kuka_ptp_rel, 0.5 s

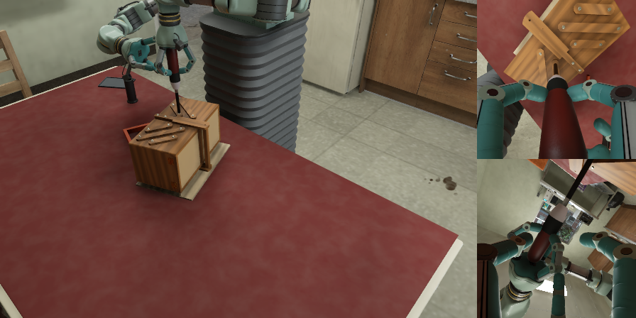R joints 61 32 -64 88 -54 57 0, 515 39 330, -10 99 -10, -99 -10 -1, 73, tips 0 -43 147, 37 21 146, -39 27 147. L joints 102 27 -93 94 -118 112 35, 521 115 321, 3 1 -100, 100 8 3, 26, tips 0 22 131, 18 -10 131, -18 -9 131. Torso joints 409. Base. Camera 1199 1000 835, -58 -54 -61, -67 74 -1

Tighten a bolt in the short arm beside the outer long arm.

R: PTP_REL {A1 0.00, A2 0.04, A3 0.00, A4 0.12, A5 -0.02, A6 -0.08, A7 0.08}
R: GRIP(69.4)
L: PTP_REL {A1 -1.48, A2 -1.10, A3 2.22, A4 -1.02, A5 -3.44, A6 4.36, A7 28.23}
L: GRIP(11.2)
